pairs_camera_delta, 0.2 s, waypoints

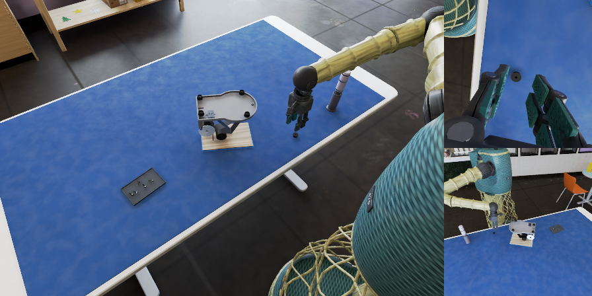R 307 -108 1188, 7 58 81, -55 -65 52, 38. Base. Camera 981, 0 -61 -79

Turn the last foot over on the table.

position x=+2 y=+32 z=+42 rotation rx=+0.2 ry=+0.8 rz=+0.7 | base forward=+0 left=+0 turn_left=+0.0
